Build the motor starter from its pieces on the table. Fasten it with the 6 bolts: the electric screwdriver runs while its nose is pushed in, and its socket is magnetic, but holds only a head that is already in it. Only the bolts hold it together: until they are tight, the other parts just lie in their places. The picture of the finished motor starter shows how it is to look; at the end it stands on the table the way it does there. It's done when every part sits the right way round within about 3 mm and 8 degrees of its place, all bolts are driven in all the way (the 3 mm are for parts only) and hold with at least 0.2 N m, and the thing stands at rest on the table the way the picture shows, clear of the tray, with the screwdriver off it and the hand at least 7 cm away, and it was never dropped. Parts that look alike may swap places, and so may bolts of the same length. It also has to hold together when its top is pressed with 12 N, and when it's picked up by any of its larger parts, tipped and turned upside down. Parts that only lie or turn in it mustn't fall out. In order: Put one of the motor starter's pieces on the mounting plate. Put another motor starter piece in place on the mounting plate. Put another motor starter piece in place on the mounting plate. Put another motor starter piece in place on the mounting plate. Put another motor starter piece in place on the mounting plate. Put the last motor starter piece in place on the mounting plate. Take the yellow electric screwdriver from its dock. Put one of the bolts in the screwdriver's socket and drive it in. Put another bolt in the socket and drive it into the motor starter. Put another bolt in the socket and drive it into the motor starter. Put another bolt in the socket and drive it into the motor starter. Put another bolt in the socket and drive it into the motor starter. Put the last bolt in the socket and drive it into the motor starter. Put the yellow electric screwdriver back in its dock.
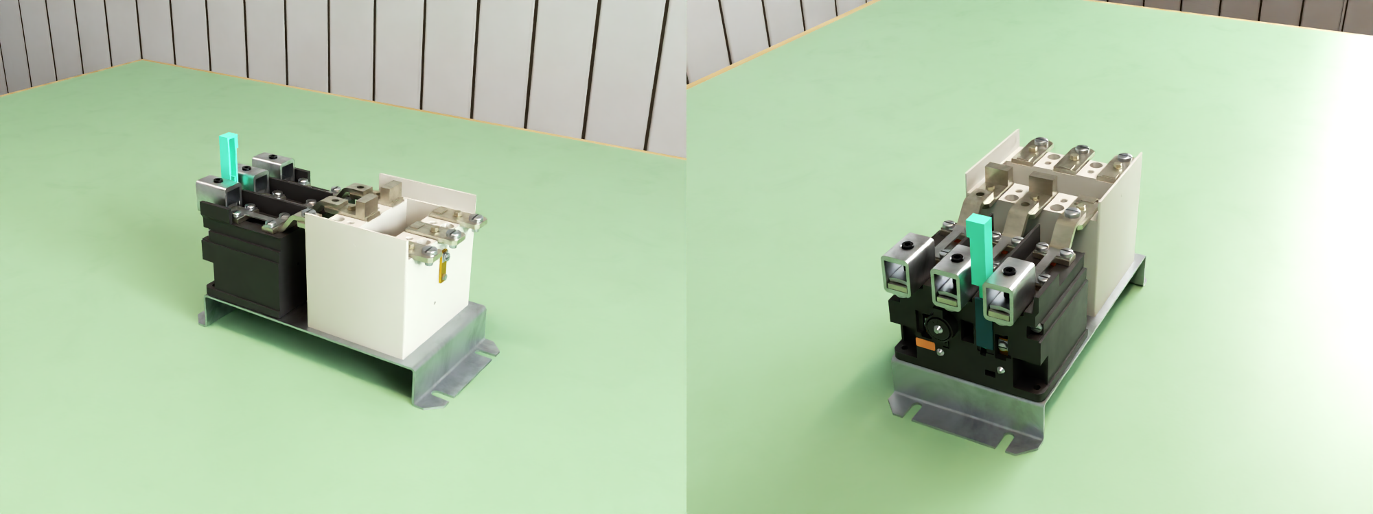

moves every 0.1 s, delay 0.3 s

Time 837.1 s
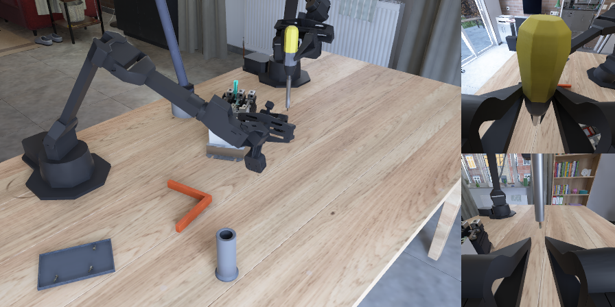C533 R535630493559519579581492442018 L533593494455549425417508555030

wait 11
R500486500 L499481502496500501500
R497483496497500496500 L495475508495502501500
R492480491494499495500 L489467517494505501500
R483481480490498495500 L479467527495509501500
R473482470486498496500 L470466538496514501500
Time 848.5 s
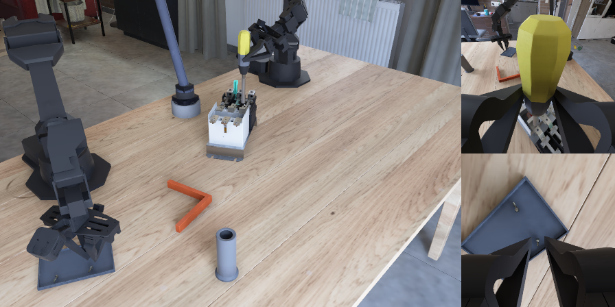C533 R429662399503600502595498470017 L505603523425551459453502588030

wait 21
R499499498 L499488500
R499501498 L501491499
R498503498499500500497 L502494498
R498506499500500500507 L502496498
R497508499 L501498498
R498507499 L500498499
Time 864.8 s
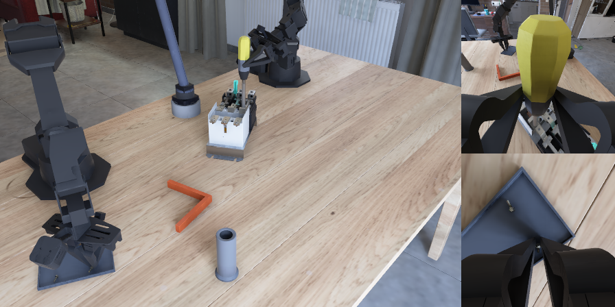C533 R429667398503600502596497470006 L505607523425551459453503588030

L505501503
L504503503
L504503503
L504503503
hold
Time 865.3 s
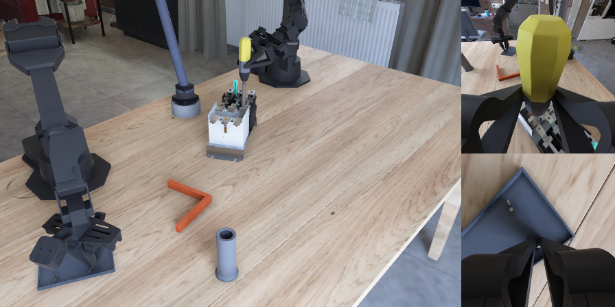C533 R429667398503600502596497470006 L505608523424549458453503588030

L504503503
hold
L504504502
hold
hold
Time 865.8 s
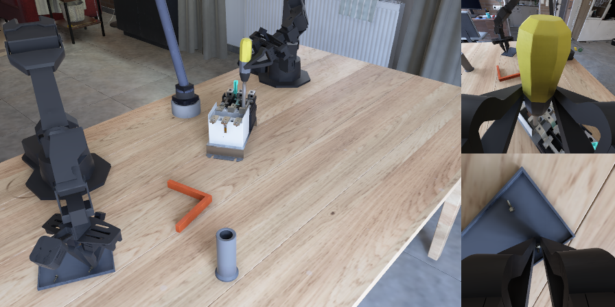C533 R429667398503600502596497470006 L505609524423548458453503588030

hold
hold
L504505502
hold
L504505502
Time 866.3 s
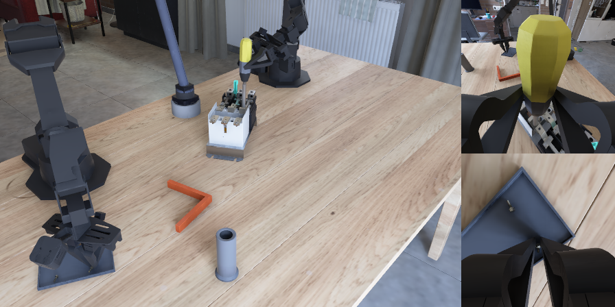C533 R429667398503600502596497470006 L505609524423548458453503588030

L504505502
L504506502
hold
hold
L504506503
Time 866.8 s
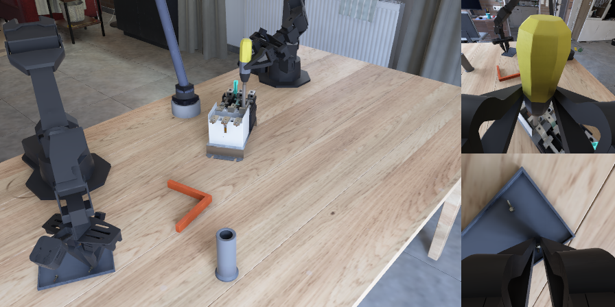C533 R429667398503600502596497470006 L505609524423548458453503588030

hold
L504506503
hold
L504506502
hold
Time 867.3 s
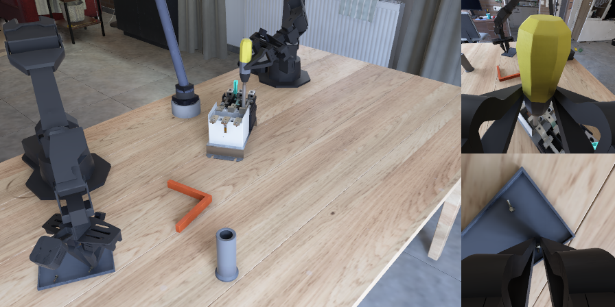C533 R429667398503600502596497470006 L505609524423548457453504588030

L504507502
hold
L504508501
hold
hold
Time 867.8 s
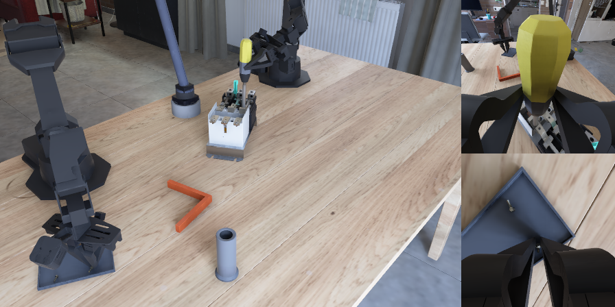C533 R429667398503600502596497470006 L505609524423548457453504588030

L503508502
L502508502
hold
hold
hold
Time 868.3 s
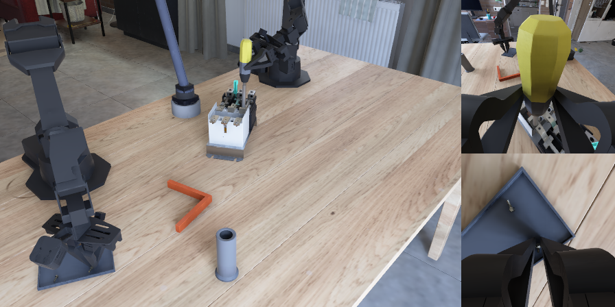C533 R429667398503600502596497470006 L505609524423548457453504588030

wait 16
R499497500499500500500
R499489499497500499500
R499486500
R499485503497499499500
R499486504
R499488504
R499494505498499499500
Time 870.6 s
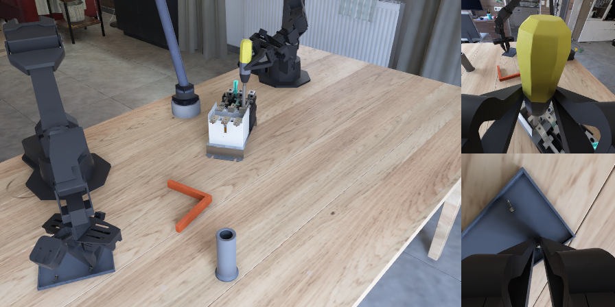C533 R428667399503600502596498471006 L505609524423548457453504588030

R499501505500499500514
R499503504500499500507
hold
hold
hold
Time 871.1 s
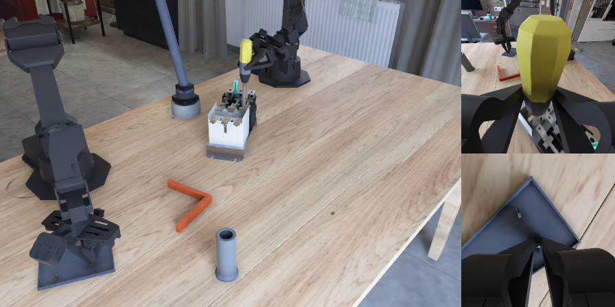C533 R427667401503600502596498471006 L505609524423548457453504588030

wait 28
R501500501500500500500
R501497496499501499500
R500495491499503499500
R499493488499505499500
R498493485499507499500
R499495486499507499500
R499498489
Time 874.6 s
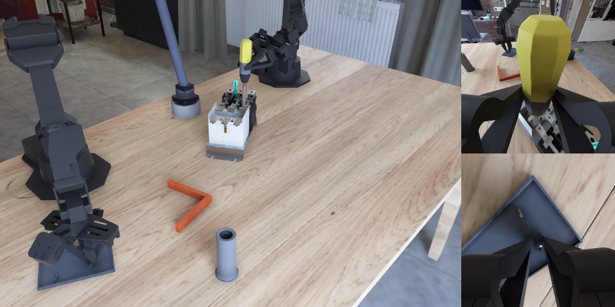C533 R427666400503600502595498469013 L505609524423548457453504588030

R499503494500504500500
R499505497
R500505497
R500504497499501500487
hold
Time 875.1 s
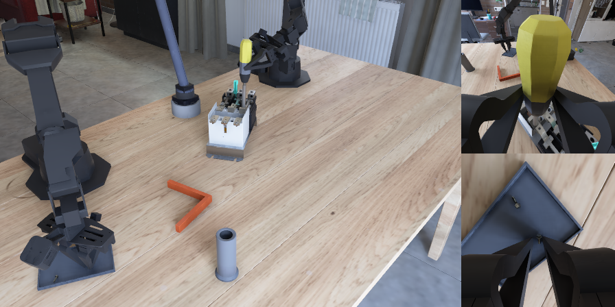C533 R426667398503600503593498464013 L505609524423547457453504588030

hold
R498504499
hold
hold
hold
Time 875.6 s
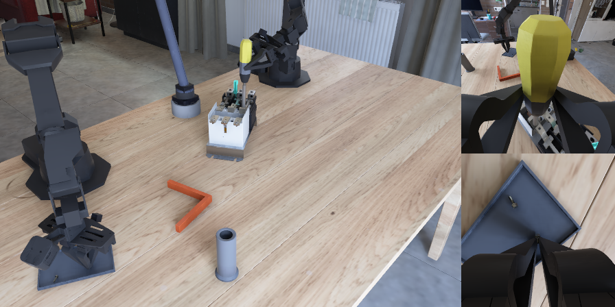C533 R426667398503600502593498463002 L505609524423548457453504588030

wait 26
L502508502
hold
hold
hold
R501495497499500499500
R505482494496500498500
R510473496496499497500
R515465500497499495500
R526461508499499493500
R535463518502500490500
R545467527505499488500
R552471532508500487500
R556476536511499487500
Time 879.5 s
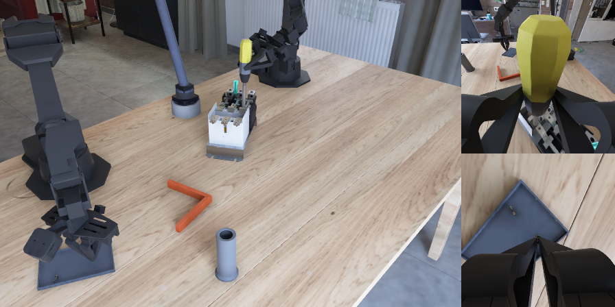C533 R430662400506600504593496464002 L505609524423547457453504588030

R557481540513499487500
R557483543514499487500
R557483544515499487500
R557482544515499488500
R558482544516499488500
